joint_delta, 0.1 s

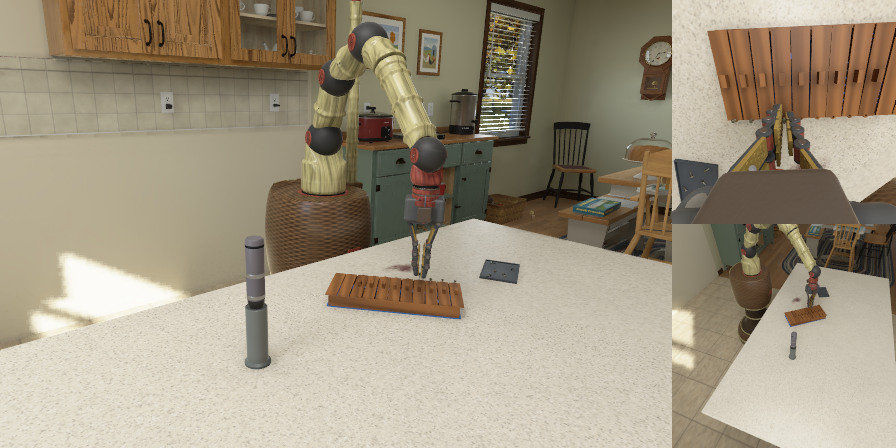R joints 18 26 31 78 0 44 34, 634 -190 65, 0 0 -100, -78 -62 0, 4. Torso joints 154. Base. Camera 1307 -1064 474, -72 64 -27, 66 75 2

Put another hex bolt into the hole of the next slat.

R498502500499496503505497
